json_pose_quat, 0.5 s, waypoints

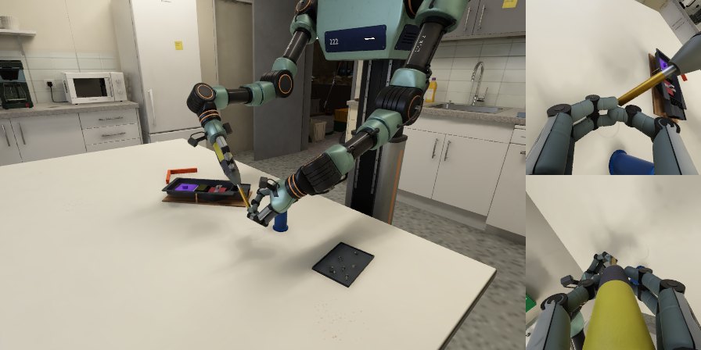R 586 -35 955, -1 64 -77, -43 -70 -58, 28, tips 0 -23 146, 12 22 146, -12 22 146. L 581 49 851, 34 -71 -62, -56 -68 48, 0, tips 0 2 127, 12 -3 131, -12 -3 130. Base. Camera 996 618 1221, -59 -73 -35, -78 63 0
{"right": {"position": [0.586, -0.035, 0.955], "rotation": [0.332, -0.917, 0.205, 0.078], "gripper": 0.028, "thumb": [0.000, -0.023, 0.146], "index": [0.012, 0.022, 0.146], "middle": [-0.012, 0.022, 0.146]}, "left": {"position": [0.581, 0.049, 0.851], "rotation": [0.339, 0.873, -0.212, 0.277], "gripper": 0.000, "thumb": [0.000, 0.002, 0.127], "index": [0.012, -0.003, 0.131], "middle": [-0.012, -0.003, 0.130]}, "base": [0.000, 0.000, 0.000]}

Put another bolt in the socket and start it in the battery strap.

{"right": {"position": [0.584, -0.034, 0.956], "rotation": [0.342, -0.940, 0.005, -0.005], "gripper": 0.013, "thumb": [0.000, 0.000, 0.137], "index": [0.012, 0.003, 0.138], "middle": [-0.012, 0.003, 0.138]}, "left": {"position": [0.581, 0.049, 0.852], "rotation": [0.340, 0.873, -0.213, 0.277], "thumb": [0.000, 0.000, 0.127], "index": [0.012, 0.000, 0.128], "middle": [-0.012, 0.002, 0.128]}}
